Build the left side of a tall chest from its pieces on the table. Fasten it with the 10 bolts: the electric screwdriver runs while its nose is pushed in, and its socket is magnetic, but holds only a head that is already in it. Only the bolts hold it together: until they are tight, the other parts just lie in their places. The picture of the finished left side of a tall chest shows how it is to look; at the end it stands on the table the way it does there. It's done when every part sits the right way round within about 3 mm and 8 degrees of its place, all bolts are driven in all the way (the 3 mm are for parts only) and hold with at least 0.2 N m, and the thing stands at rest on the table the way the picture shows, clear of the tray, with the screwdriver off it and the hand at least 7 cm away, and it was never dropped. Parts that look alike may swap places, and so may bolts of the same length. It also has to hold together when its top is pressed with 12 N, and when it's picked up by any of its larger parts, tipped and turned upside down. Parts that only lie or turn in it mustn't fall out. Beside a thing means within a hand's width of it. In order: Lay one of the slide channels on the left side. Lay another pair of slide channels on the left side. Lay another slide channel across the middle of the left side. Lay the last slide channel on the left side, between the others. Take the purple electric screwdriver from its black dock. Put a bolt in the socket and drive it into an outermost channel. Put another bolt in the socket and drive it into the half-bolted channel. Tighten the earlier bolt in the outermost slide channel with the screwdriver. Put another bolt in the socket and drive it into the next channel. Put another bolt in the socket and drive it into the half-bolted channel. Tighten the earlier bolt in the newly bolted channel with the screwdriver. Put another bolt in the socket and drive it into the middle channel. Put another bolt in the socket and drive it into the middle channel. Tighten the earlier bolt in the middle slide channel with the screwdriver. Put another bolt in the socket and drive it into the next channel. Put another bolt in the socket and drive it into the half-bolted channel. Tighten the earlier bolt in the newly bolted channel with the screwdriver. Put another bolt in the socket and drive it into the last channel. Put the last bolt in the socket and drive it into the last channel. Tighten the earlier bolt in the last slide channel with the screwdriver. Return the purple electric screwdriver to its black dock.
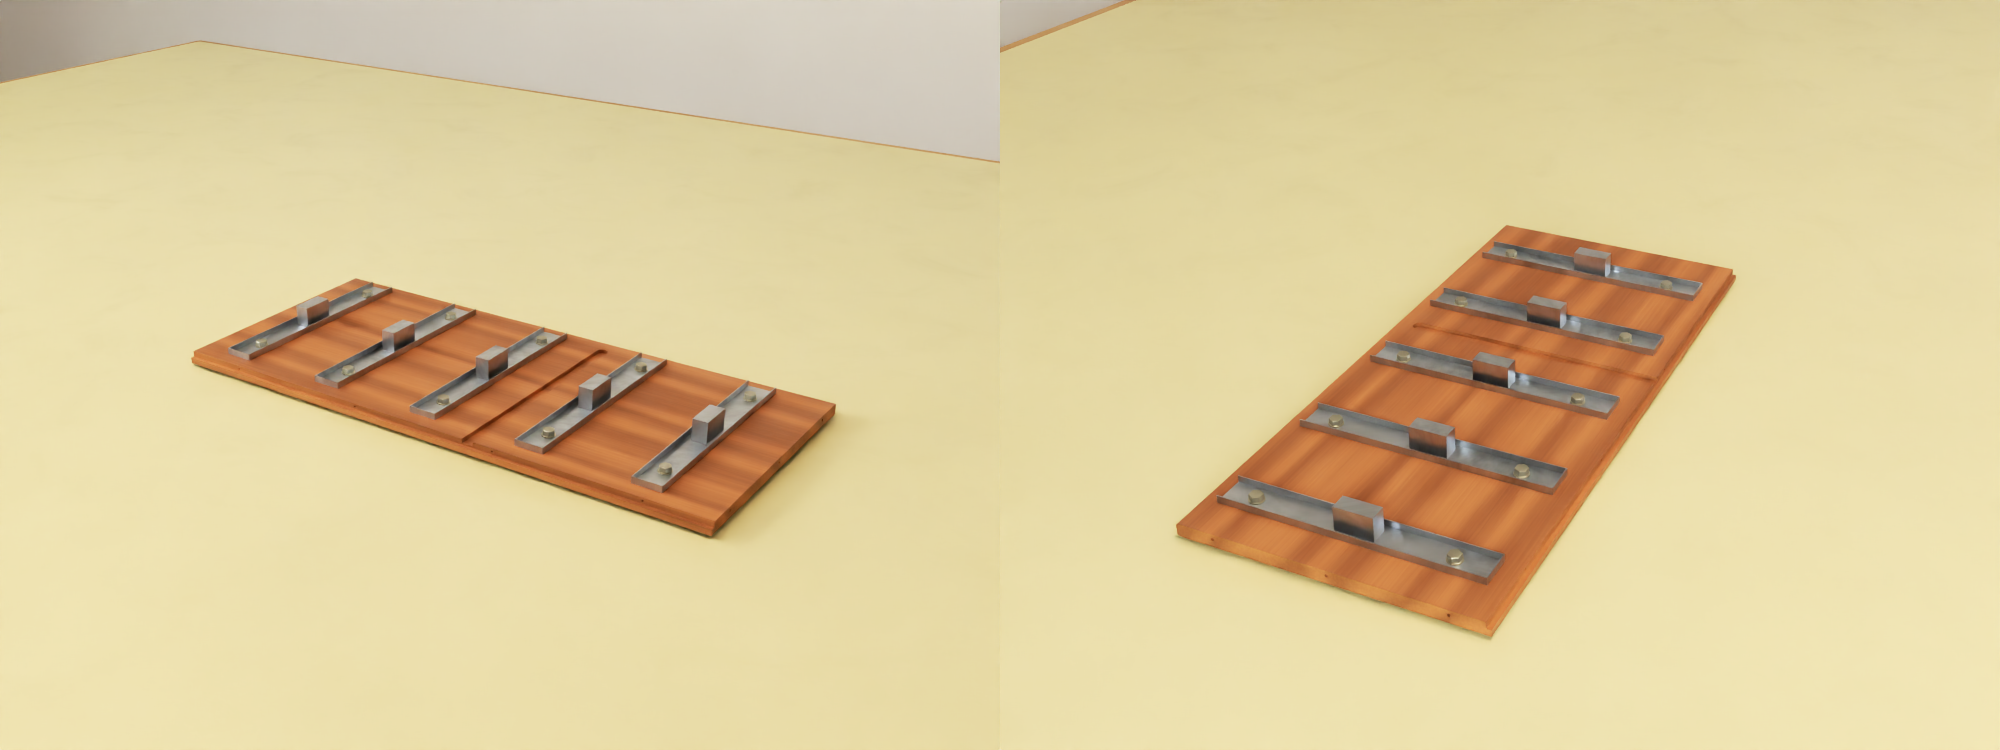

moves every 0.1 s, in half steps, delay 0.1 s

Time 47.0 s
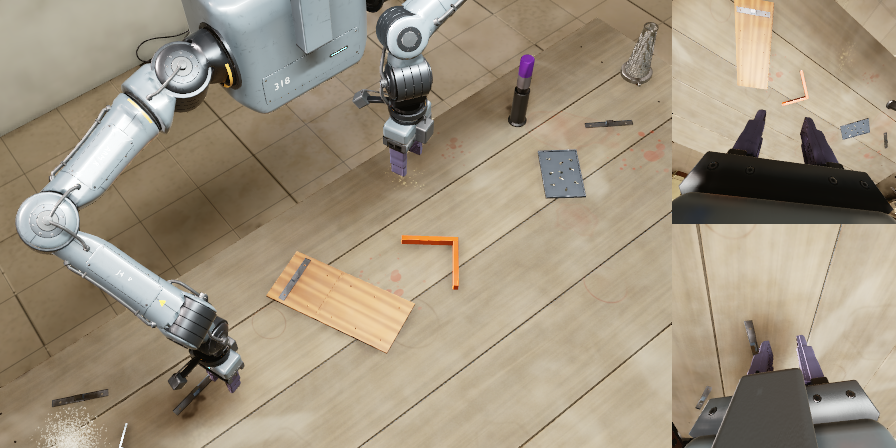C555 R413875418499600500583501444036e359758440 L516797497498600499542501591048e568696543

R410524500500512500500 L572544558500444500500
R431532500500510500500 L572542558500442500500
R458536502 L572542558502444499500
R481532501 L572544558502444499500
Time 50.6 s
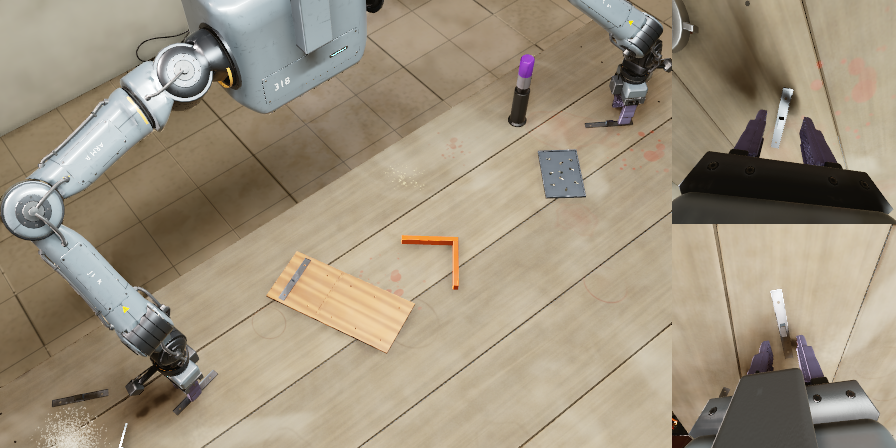C555 R396885418499600501579501438036e355758444 L651884603500600501506501400048e589768600

L501502498
hold
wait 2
L500500500
hold
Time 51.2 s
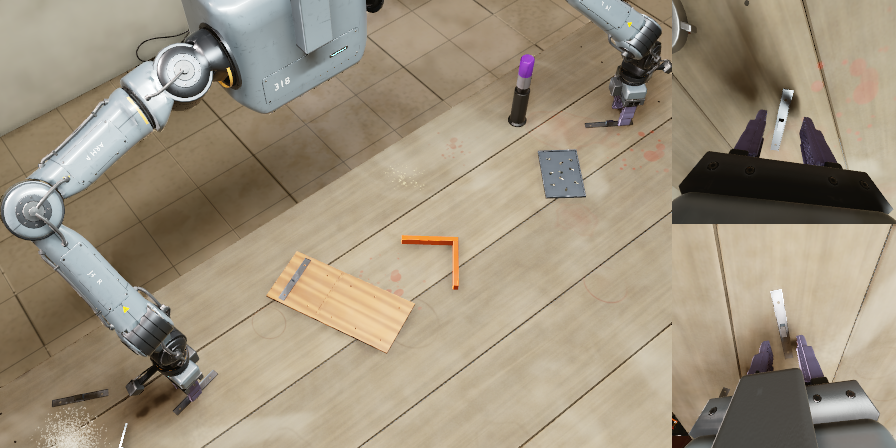C555 R397885418499600501579501438036e355758444 L651884603501600501506501400048e589768601

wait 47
R500500500500502500488 L500500500500500500476
R501504502 L496502501
R505510506 L487508500
R508518509 L479516502500502500500
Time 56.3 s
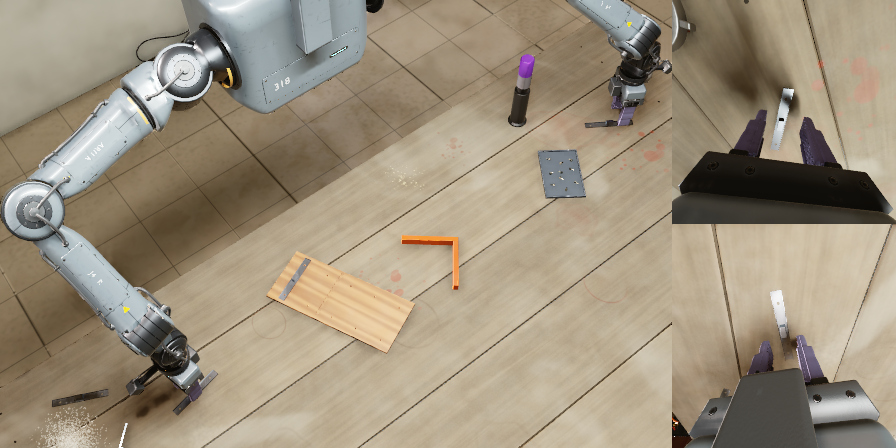C555 R397886419499600501578501438035e355758443 L649886603501600501506501400032e589767602

R508526509 L472522502500504500500
R506526508 L477524501500504500500
R503522503499500498500 L490524499
R501512498 L498516499
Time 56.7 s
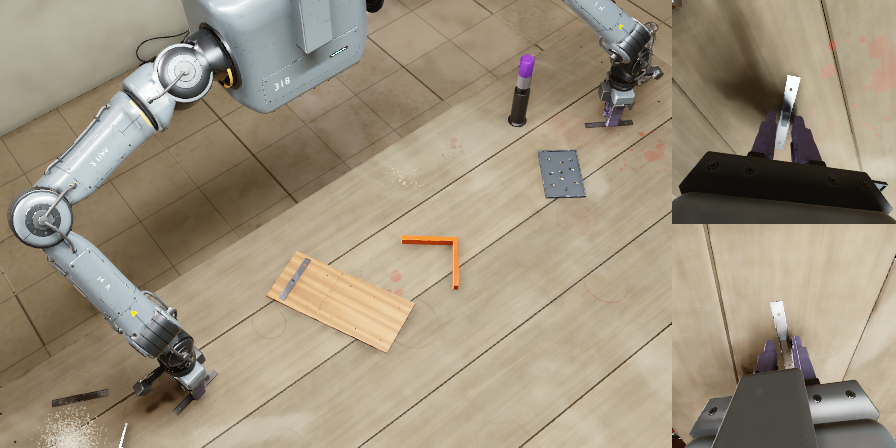C555 R398891420500600500578500438024e357761442 L645890603501600501504501400024e588769603

R500504500500500500500 L498506499
hold
R500500500500500500476 L502500501500500500476
hold
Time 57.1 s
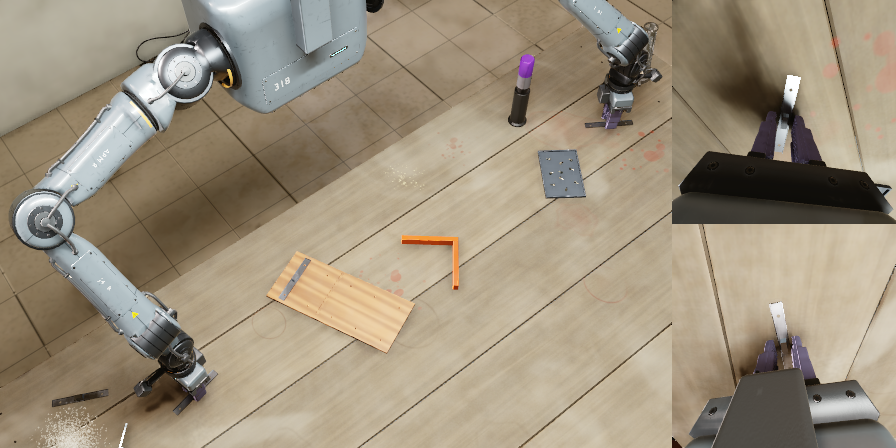C555 R398892420500600500578500438024e358762442 L645891603501600501504501400024e588769603

R500500500
hold
hold
hold
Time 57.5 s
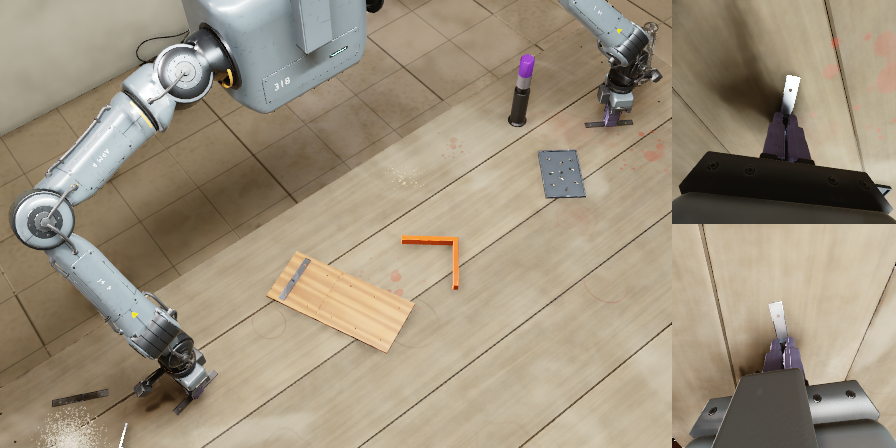C555 R398892420500600500578500438007e358762442 L645891603501600501504501400007e588769603

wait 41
L500498500
R500492500 L500490500
R500480500 L500480500
R504462501 L497460497
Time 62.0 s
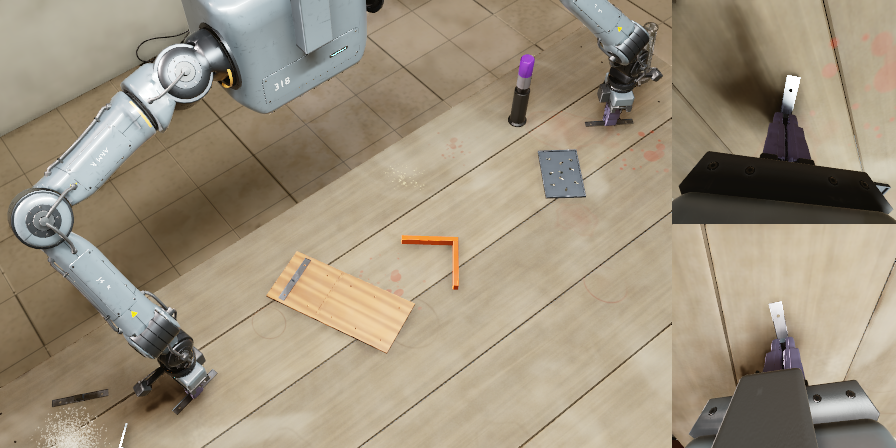C555 R399888420500600500578500438007e357761443 L645888603501600501504501400007e588767604

R506446506 L492444493500498500500
R521452521500498500500 L479450479500496500500
R536468534 L464468462499492502500
R550482549502496501500 L450484445499488502500
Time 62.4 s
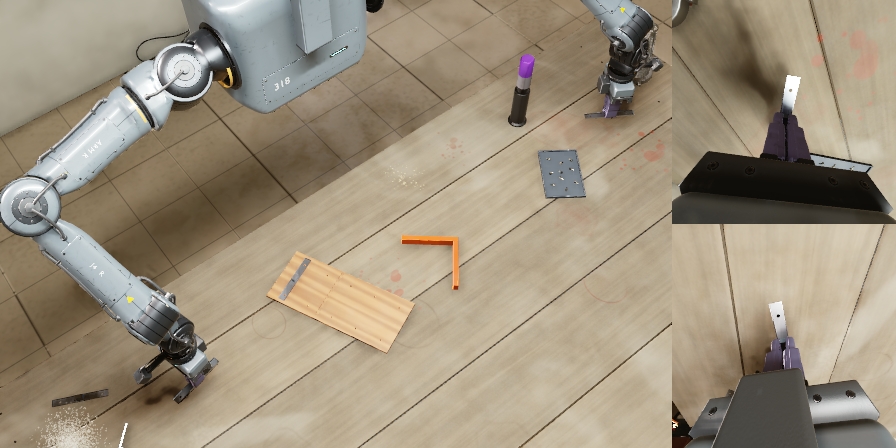C555 R403880424500600500579500438007e354756445 L640879598501600501507501400007e587758613

R561494560502494501500 L438494435500486500500
R568502567500494500500e530520478 L432500429500486500500
R569502567500494500500 L432502429499486502500
R570498565500494500500 L432500429499486502500
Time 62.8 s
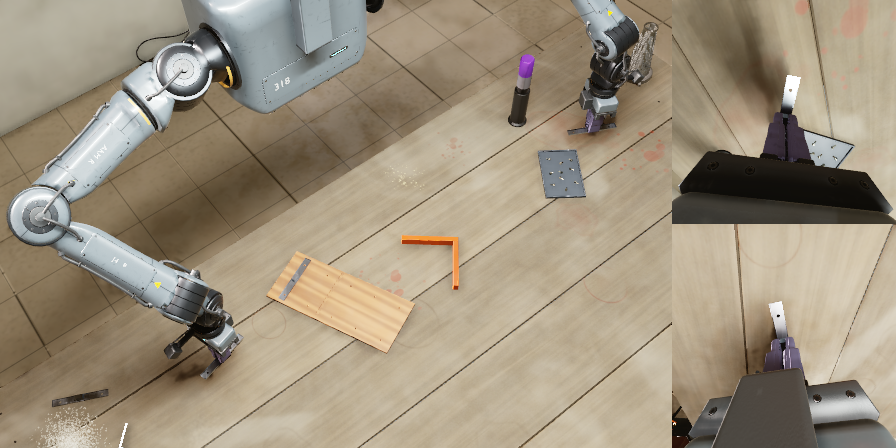C555 R420879440500600500582500443007e360761440 L624878581501600501520501402007e586755617

R569500567500494500500 L430500428500486500500
R569500569500494500500 L428502428500486500500
R571500570502494501500 L430500427500486500500
R571500568502494501500 L432498427500486500500e511504472
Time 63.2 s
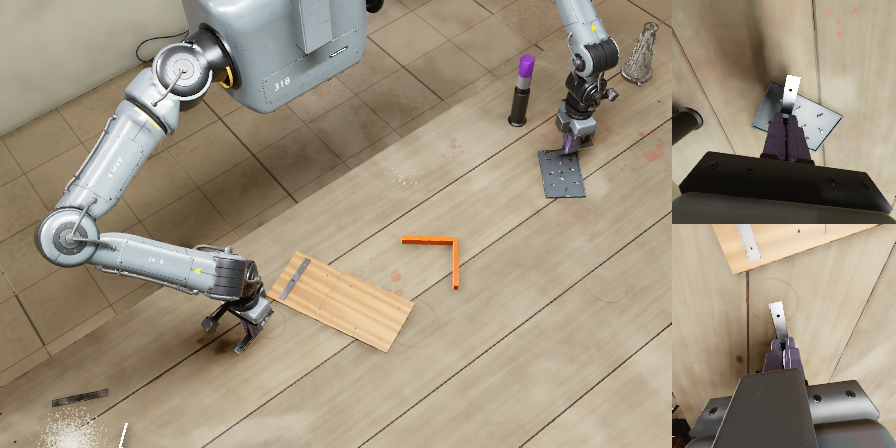C555 R436879455500600501585501447007e372770435 L608878565501600501530501405007e586756615

R569498569500494500500 L432500429499486502500
R569500569500494500500 L432500429499484502500
R569502569500494500500 L431502431500486500500
R566500564500494500500e594546493 L432500429500486500500e515514452
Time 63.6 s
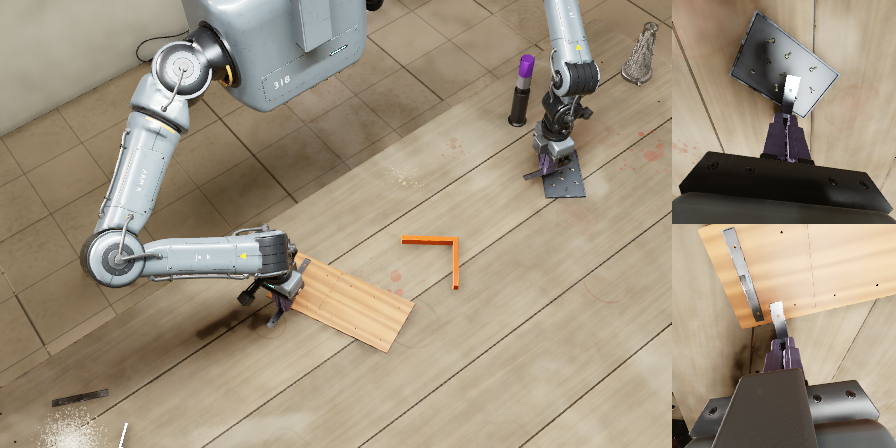C555 R450879468500600500587500450007e390781432 L594878551501600501540501408007e589759606

R560500558500496500500 L432500429500486500500
R547506546500496500500 L432498429500486500500
R536514534 L431500431500486500500
R522526523500498500500 L429502430500486500500
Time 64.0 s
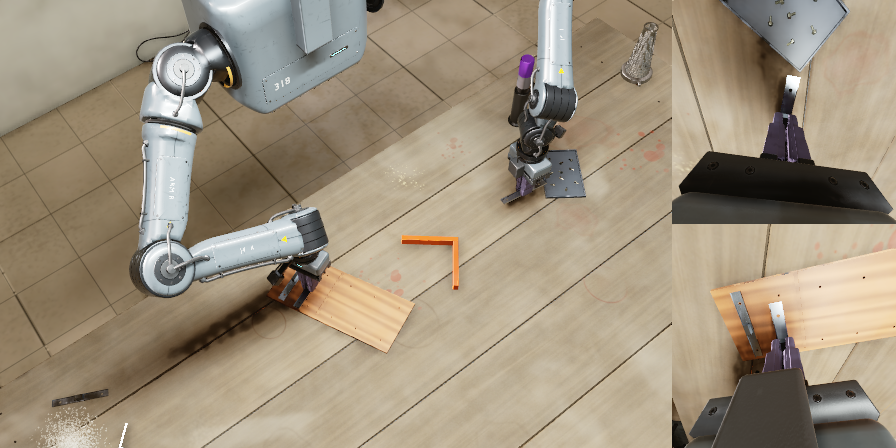C555 R461881479500600500588500453007e407788433 L578878536501600501550501413007e591764593

R510536514 L430500428500484500500e502524423
R503534505 L430500428499484502500
R502528501 L431500425499486502500
R500516500 L430500427500486500500
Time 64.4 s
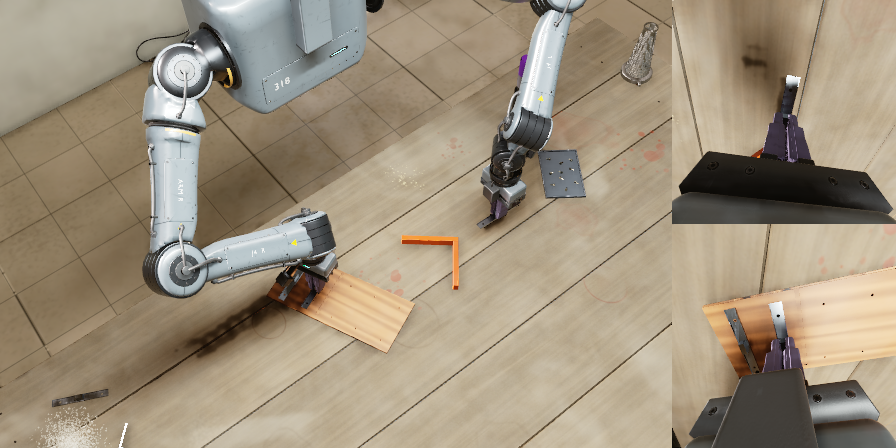C555 R462888481500600500588500453007e409792435 L560878518500600501561501421007e591770576

L429502430500486500500
L431502431500486500500e476522413
L434500428500486500500
L433498425500486500500
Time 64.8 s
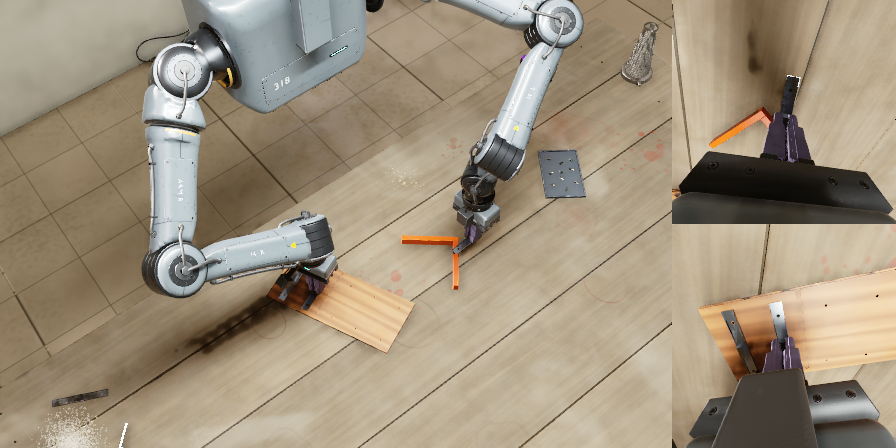C555 R462888480500600500588500453007e408792435 L545878502500600501569501428007e585775557

R500500500 L430498428500486500500
L430498428500486500500
L432500429500486500500
L430500428498486499500e445512421
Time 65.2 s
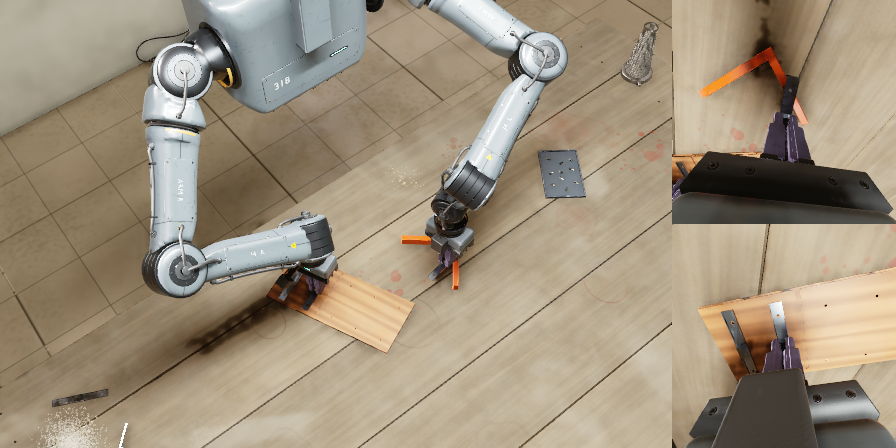C555 R462889480500600500588500453007e408792435 L528878486499600501577501436007e574780539

L430500428498486499500
L430500428500486500500
L429500430500484500500
L434500434500486500500
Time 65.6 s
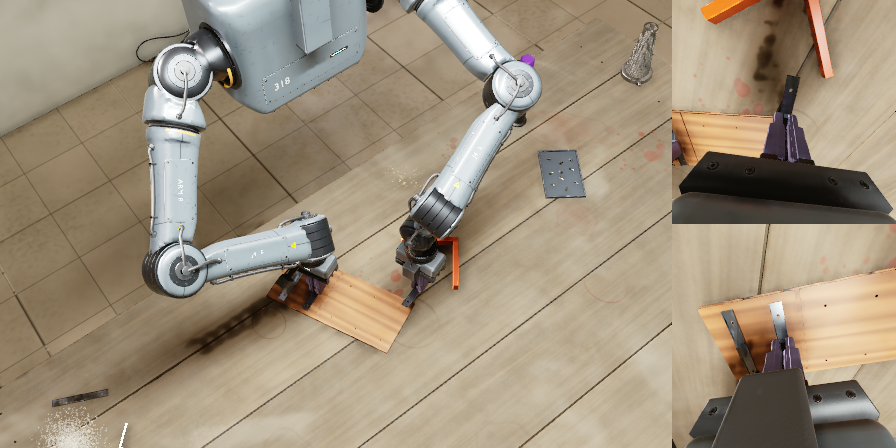C555 R462888481500600500588500453007e408793435 L514878472499600501583501444007e560783524

L445500441500488500500
L454504453498490499500
L465512464498492499500
L476526476
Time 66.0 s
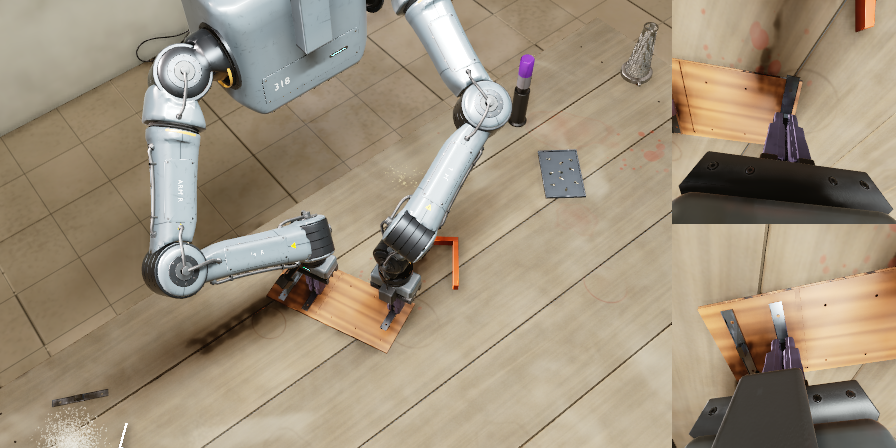C555 R462888480500600500588500453007e408793435 L504880461500600501587501451007e546784515

L488536486500498500500
L496536493
L500530500
L500516500
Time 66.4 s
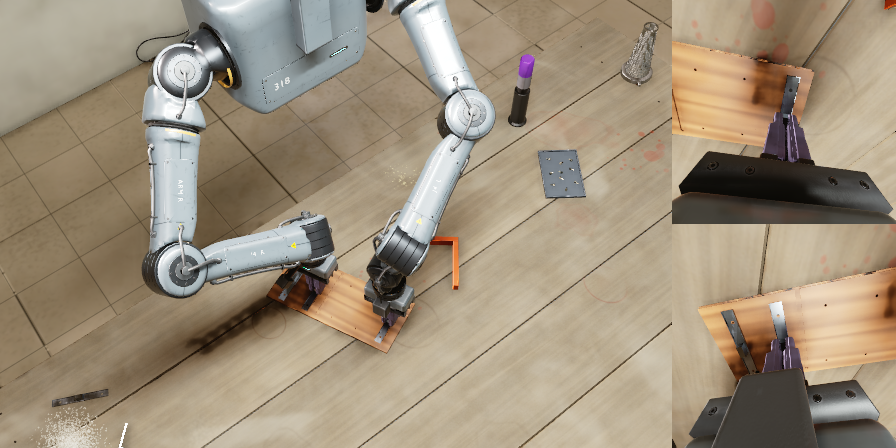C555 R462888481500600500588500453007e408793435 L502888459500600501588501452007e540787514

hold
hold
L500500500
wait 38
L500502500
R500502500 L500504500
R499506502 L500506500
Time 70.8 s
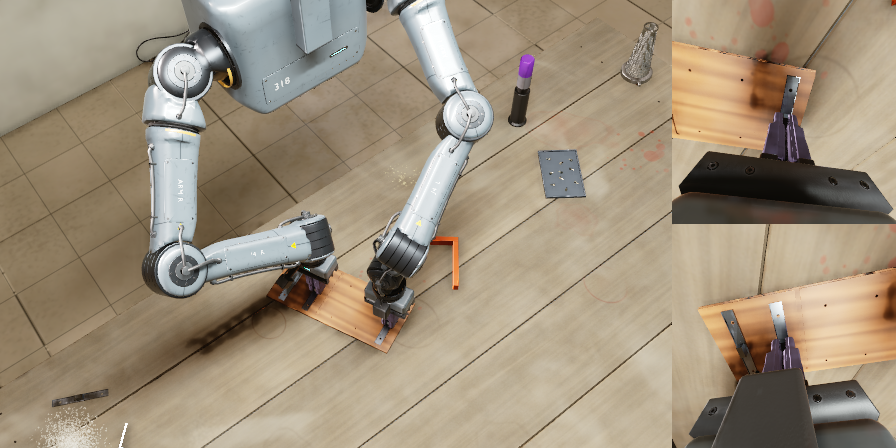C555 R462889481500600500588500453007e408793435 L502888459500600501588501452007e540788514

R499506502 L500506500
R499504502 L500504500
R500502500
hold
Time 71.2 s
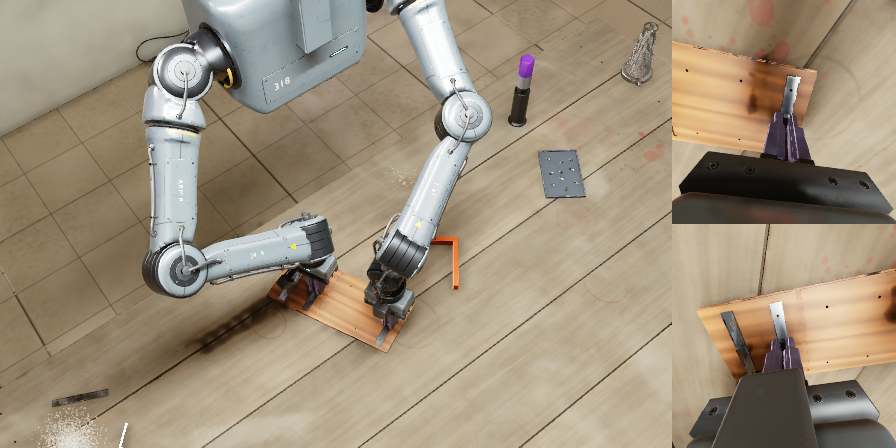C555 R462890481500600500588500453007e408793435 L502889459500600501588501452007e540788514

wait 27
R500500500500500500515 L500500500500500500515
hold
hold
hold
hold
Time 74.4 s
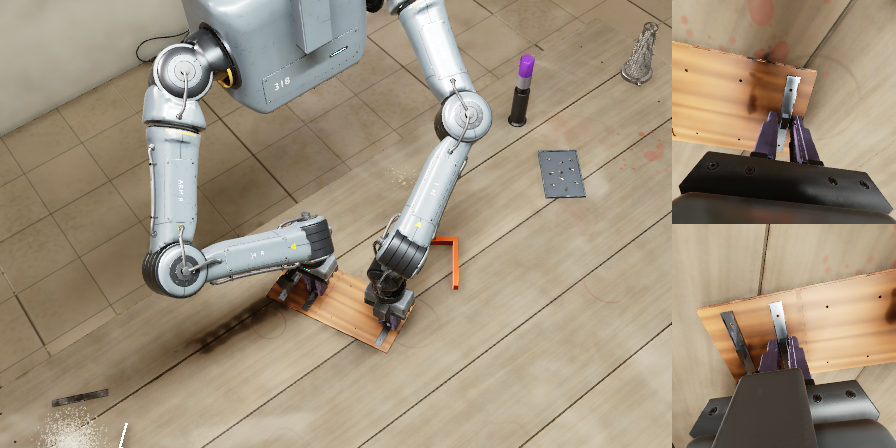C555 R462890481500600500588500453022e408793435 L502889459500600501588501452022e540788514

hold
R500496500 L500494500
R500486500 L500484500
R499470498 L505468504e518482497
R494452492 L512452510
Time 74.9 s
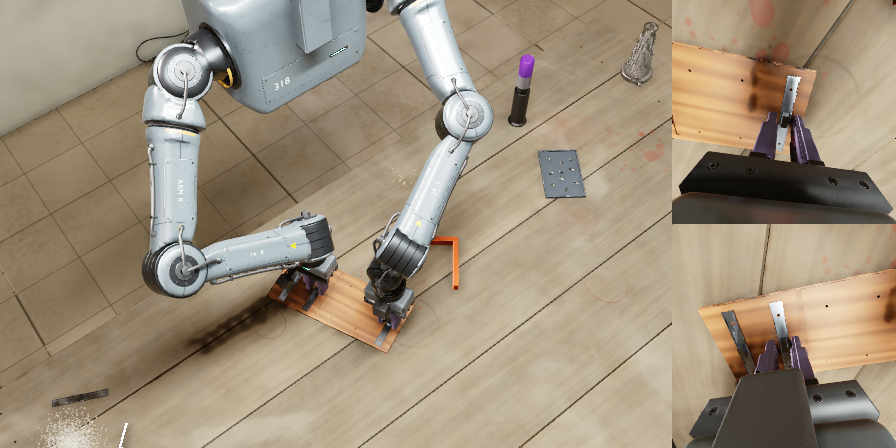C555 R462887481500600500588500453022e408792435 L502886459500600501588501452022e542786514

R481452480500498500526 L525450520
R461468463500494500500 L543464538
R445484446499492502500e427454484 L558478555e577474536
R436494437499492502500 L570488565
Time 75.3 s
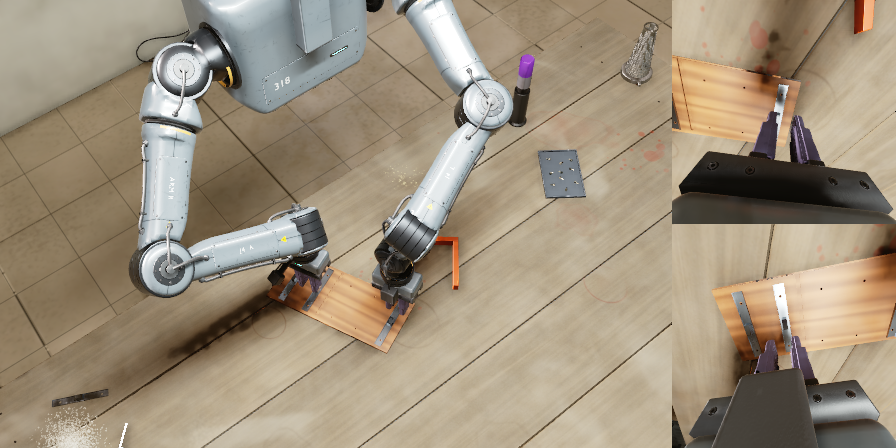C555 R456879475500600500590500456022e398783431 L509877466500600501588501452022e556781520

R432498429500492500500 L578492568e578480559
R427500430500492500500 L575494571
R430502428500492500500 L575492569
R432502429500492500500 L577490569
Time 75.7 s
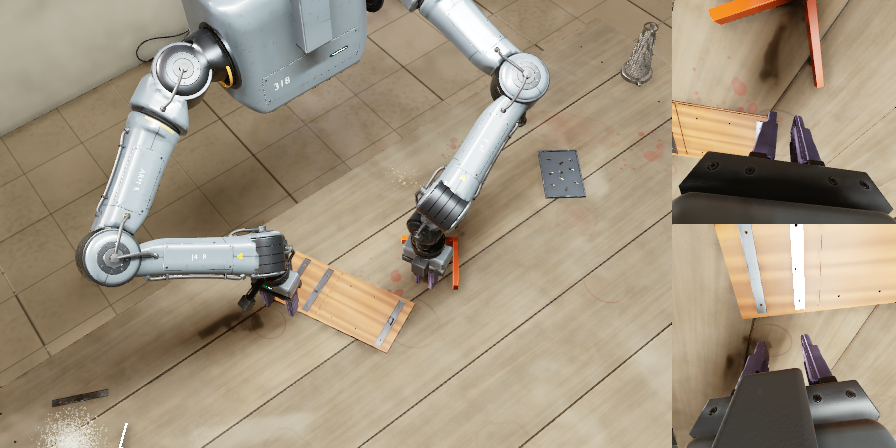C555 R440878459499600500592501461048e377772433 L526875481500600500588501452022e573778535

R430502428500492500500 L577490571
R430502428500492500500 L575492571e550476578
R430500428501492498500 L575492569
R430500427501492498500 L575490569
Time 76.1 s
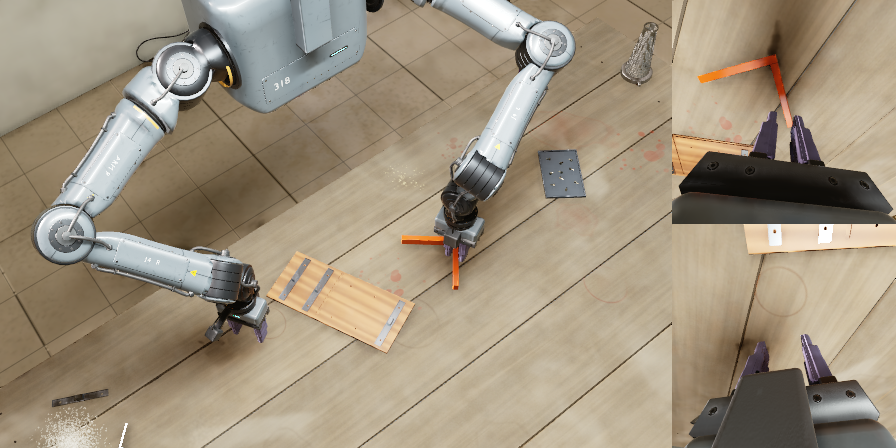C555 R424879444499600500594501467048e362763439 L544873496500600500588501452022e585773553

R428500428500492500500 L575492571
R430500428498492499500 L575492569
R430500427498492499500 L572492566
R432498427500492500500 L565494562
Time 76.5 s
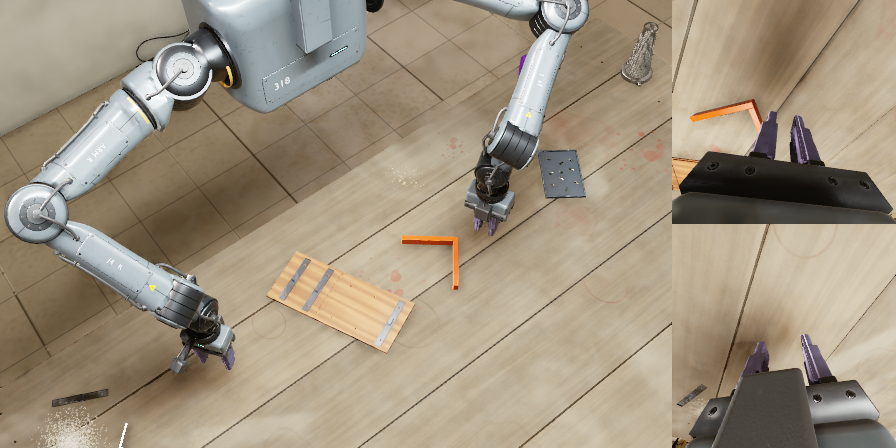C555 R406879425500600500597500474048e354756444 L563871514500600501588501452022e591768573

R432498429499492502500 L552496549
R430500428499492502500 L536496532
R428502428500492500500 L518498516
R428500428500492500500 L506500506
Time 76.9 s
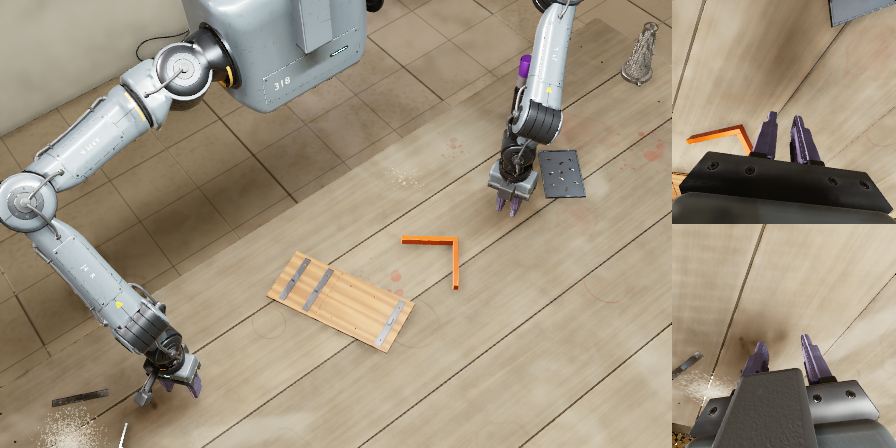C555 R390879410500600501598500480048e352754445 L571870521500600501588501452022e592765583

R430498428498492499500 L501500502
R432500429498492499500
R434502430500494500500
R435502432500494500500e525512480
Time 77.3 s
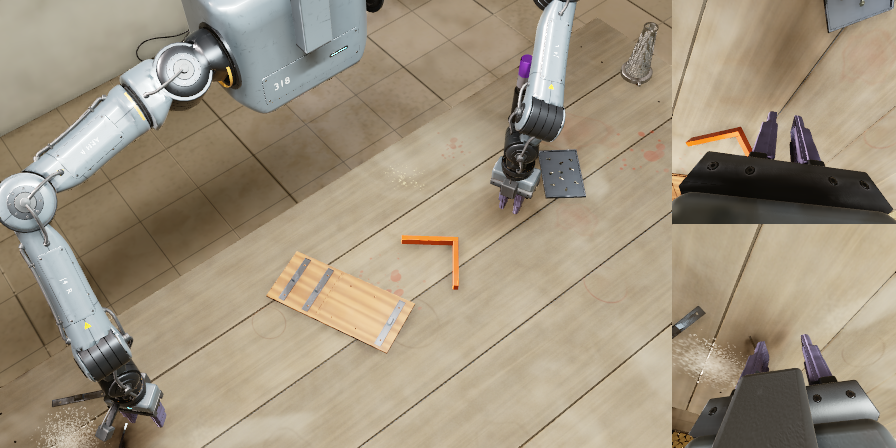C555 R376878396500600500599500486048e354756444 L571870522500600501588501452022e592765583

R443506441499492502500
R456516453
R471526472500498500500
R485528487
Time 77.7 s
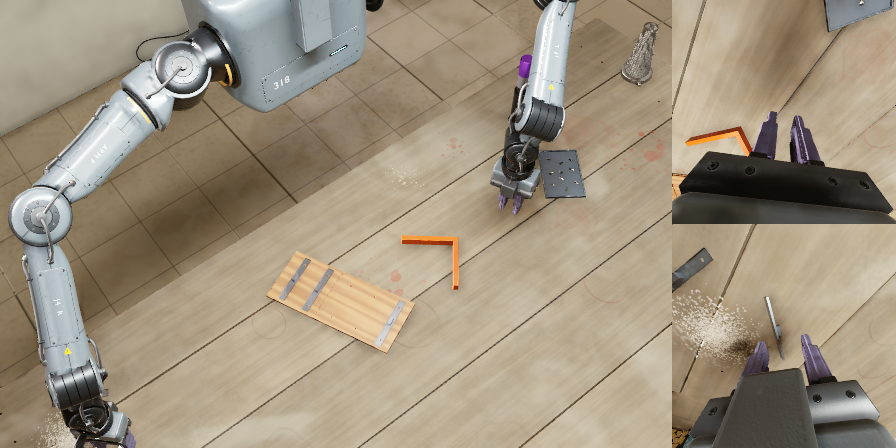C555 R365881384500600501599500490048e361761439 L572870522500600501588501452022e592765583

R495522496
hold
hold
hold
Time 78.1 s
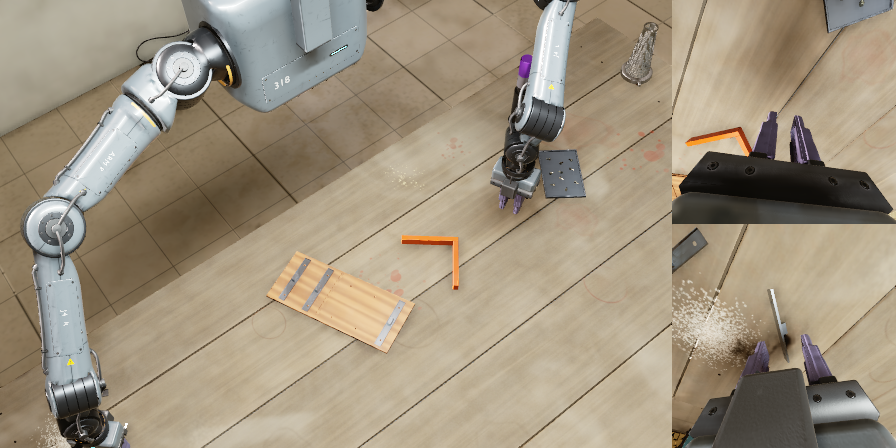C555 R364885383500600501599500490048e363763439 L572870522500600501588501452022e592765583

hold
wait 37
R499502498499498502476
R497510491
R493518488500498500500
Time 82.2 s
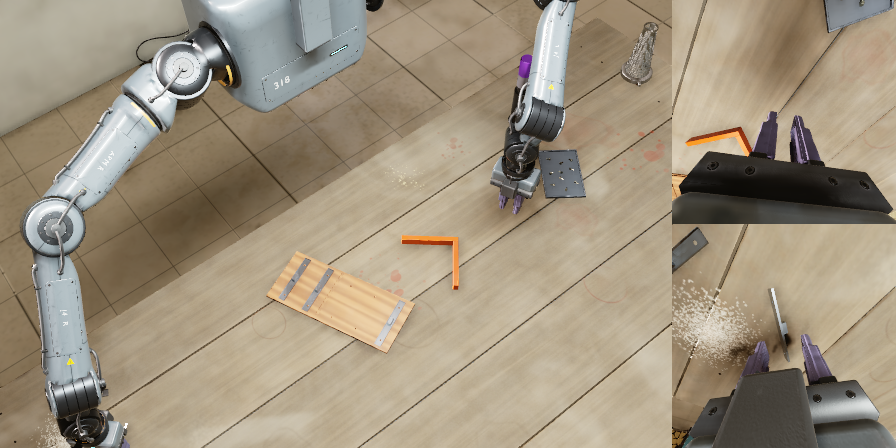C555 R363886382499600500600501491048e364764438 L571870522500600501588501452022e592765583

R493528489
R492530491
R497520495
R496510499
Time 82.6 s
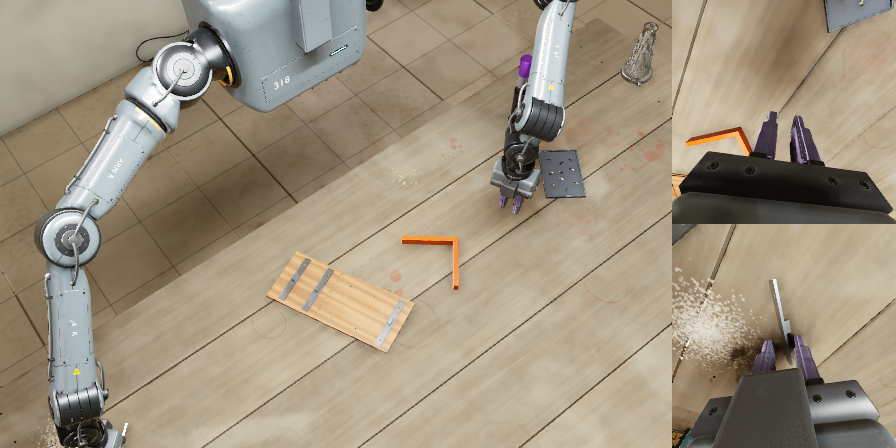C555 R362891381500600501600500491024e369770437 L572870522500600501588501452022e592765583

R490502499
R485498500
R481494501
R479494502
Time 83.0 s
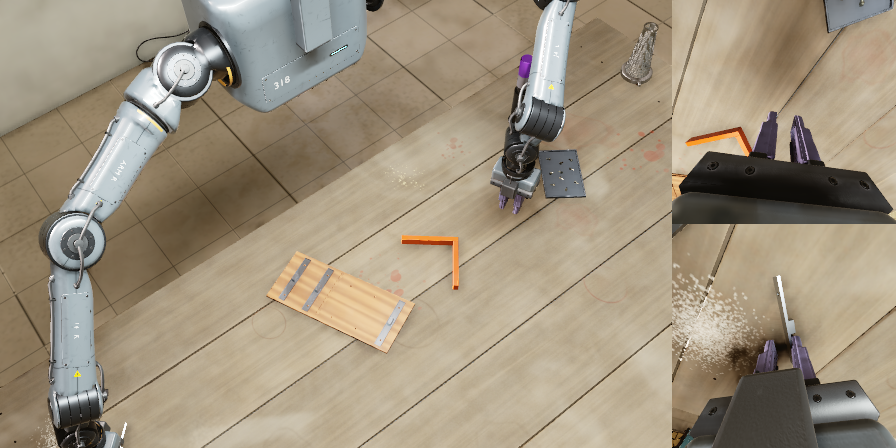C555 R359891381500600500600500491024e368770437 L572870522500600501588501452022e592765583

R480490502
R488486505500500500512
R503482511
R517482520
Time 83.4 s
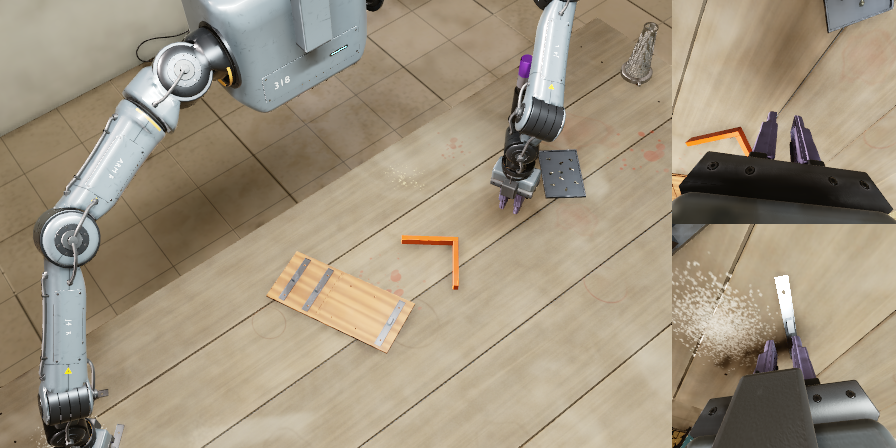C555 R356888382500600500600501491024e365767438 L572870522500600501588501452022e592765583

R519486520
R514492515
R508496509
hold
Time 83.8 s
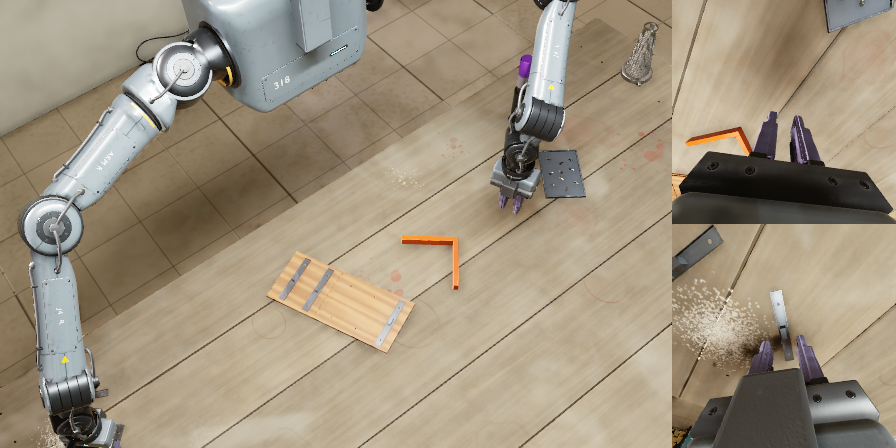C555 R360886385500600500600500491036e361763440 L572870522500600501588501452022e592765583

hold
hold
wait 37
R499504502500500500488
R498514508
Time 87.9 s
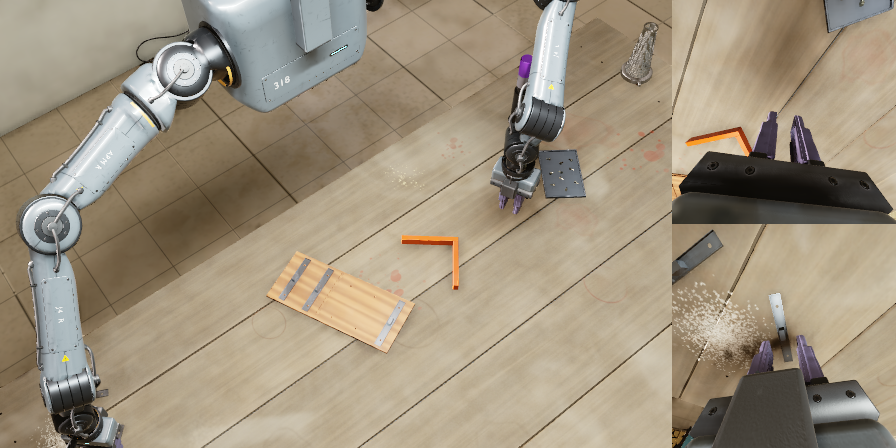C555 R360886386500600500600500491036e361763440 L572870522500600501588501452022e592765583

R498522512
R502526507
R501524502
R500512500
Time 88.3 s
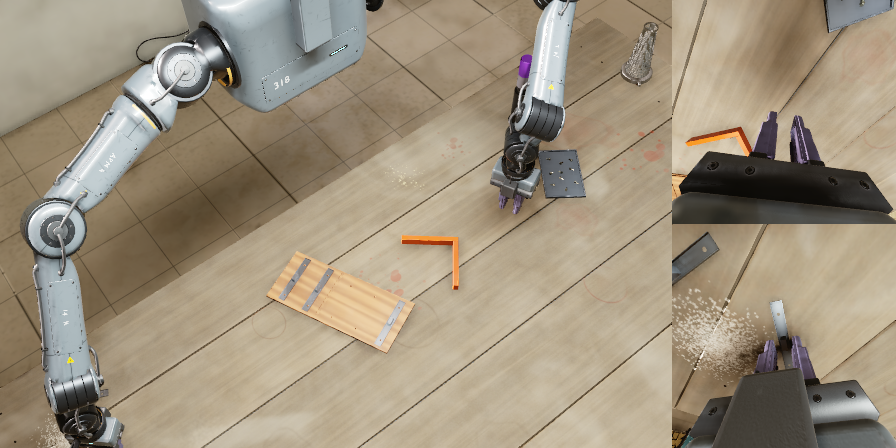C555 R360891387500600501600500491024e363766440 L572870522500600501588501452022e592765583

hold
R498500499500500500476
hold
hold
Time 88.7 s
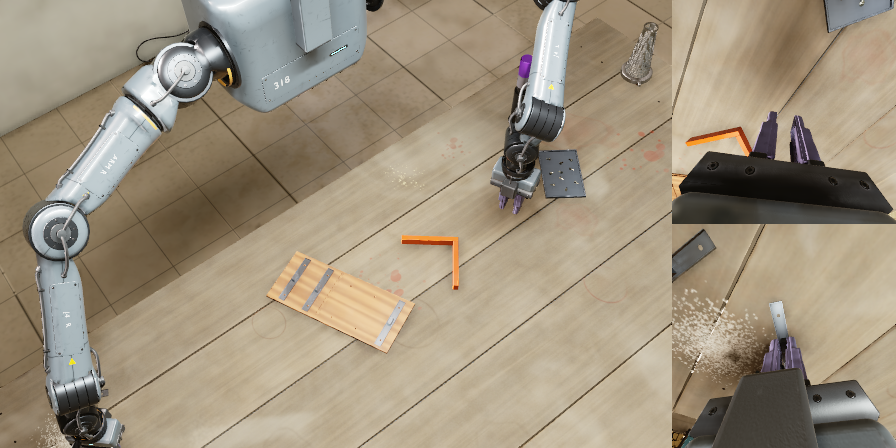C555 R360892387500600500600500491007e363766440 L572870522500600501588501452022e592765583

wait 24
R500500500
R500492500
R500480500
R504460501
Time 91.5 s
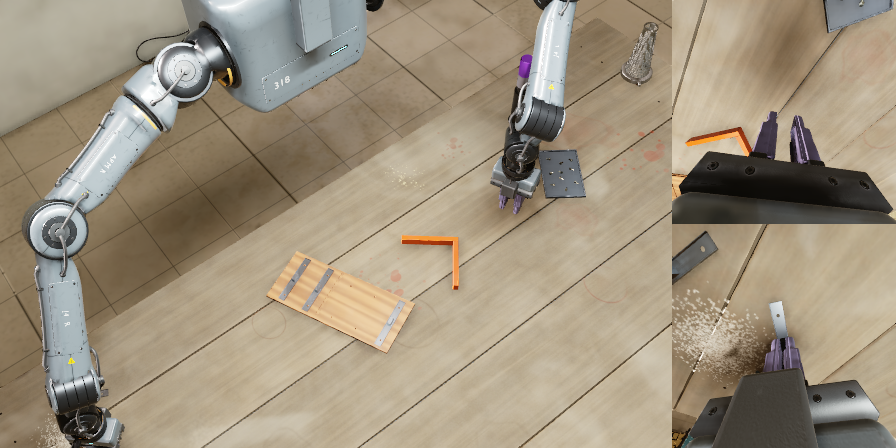C555 R360888387500600500600500491007e362765440 L572870522500600501588501452022e592765583

R509444505
R524450518500502500500
R541468531500504500500
R559486545501506498500
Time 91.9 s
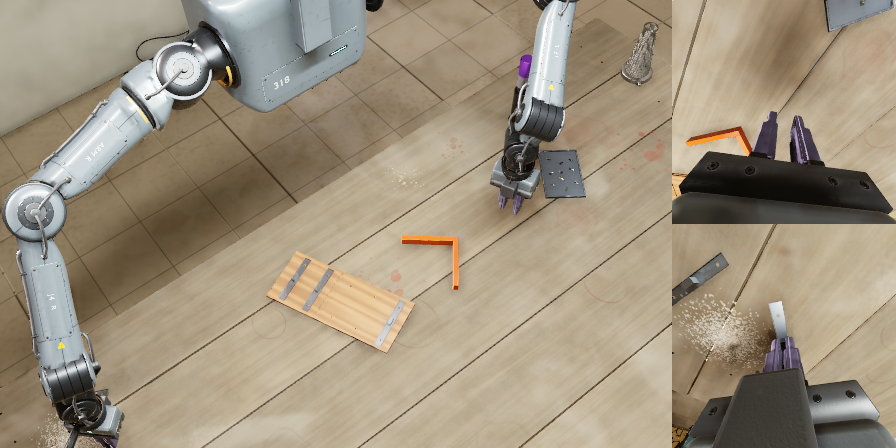C555 R365879391499600500599501490007e355756444 L571870522500600501588501452022e592765583

R572496553501508498500
R578500559500508500500
R582500560502508501500
R578500561502508501500
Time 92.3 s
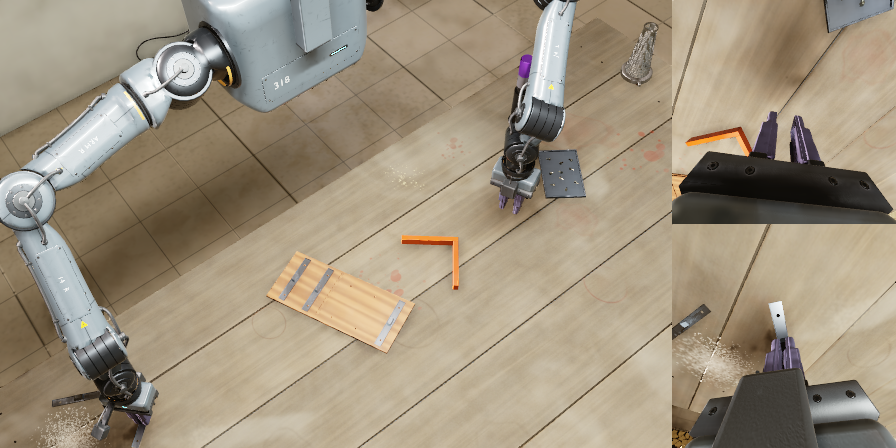C555 R382879404499600500599501484007e352754446 L572870522500600501588501452022e592765583

R578500561501508498500
R578500559501508498500
R578500559502508501500
R578500559502508501500
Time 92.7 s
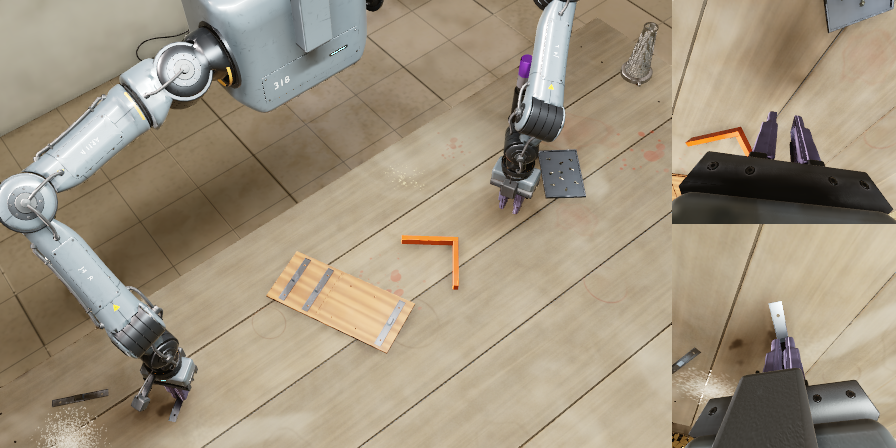C555 R402879418500600501597501477007e354756444 L572870522500600501588501452022e592765583

R578500561500508500500e525514480
R578500561500506500500
R578498559500506500500
R576500561502508501500
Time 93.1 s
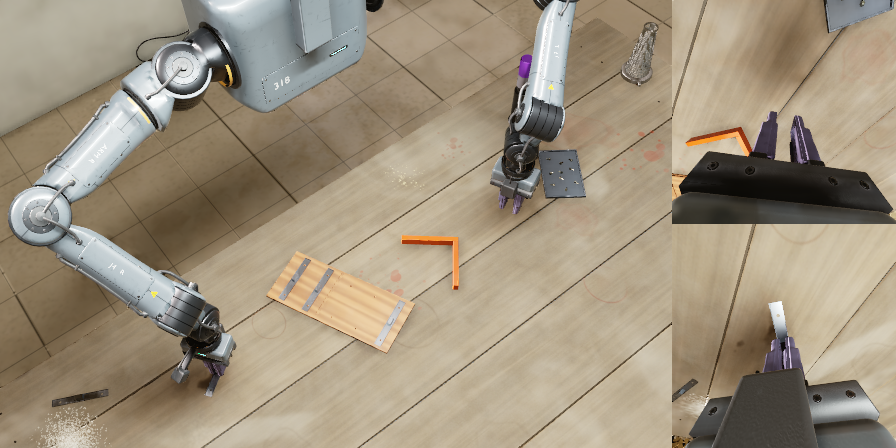C555 R417879430500600500596500472007e360760440 L572870522500600501588501452022e592765583

R576500559501508498500
R577500557500508500500
R578500559502508501500e563536473
R579500562500508500500
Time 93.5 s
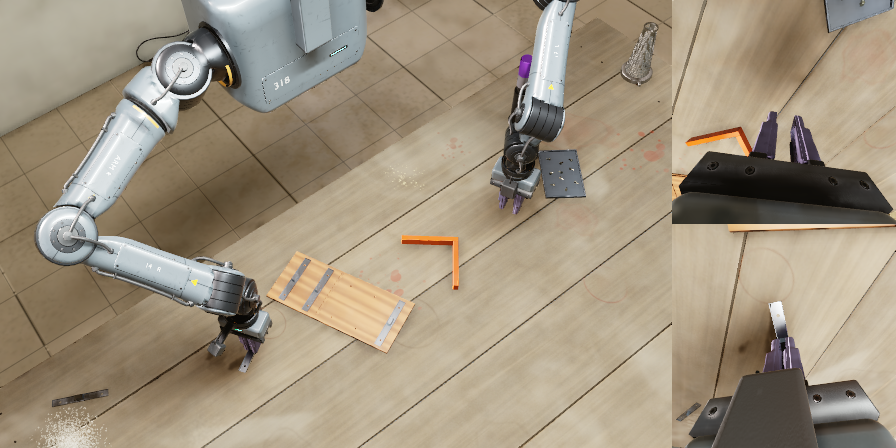C555 R435879443500600501594500466007e372768434 L572870522500600501588501452022e592765583

R576500561500508500500
R576502561500508500500
R578500559500508500500e588540485
R580500560502508501500
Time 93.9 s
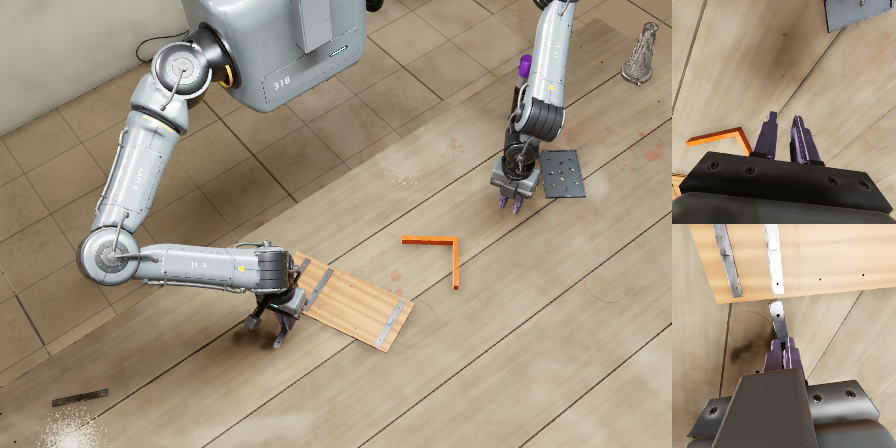C555 R452879457500600500592500460007e389777430 L572870522500600501588501452022e592765583

R579498557500508500500
R574498554500506500500
R565502549500506500500
R552506541500506500500
